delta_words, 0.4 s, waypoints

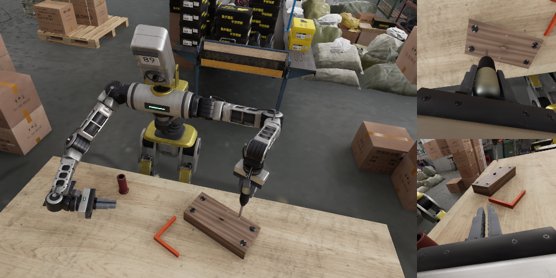R -320 932 660, 97 21 14, 15 0 -99, 7. L 195 789 640, -1 100 0, -83 -1 56, 36. Base. Camera 1077, 5 65 76, 100 -7 0

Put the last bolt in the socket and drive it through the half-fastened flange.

R right 0 tipaway 0 open 1 L right 54 down 25 near 5 tipaway 0 close 10 B500500500
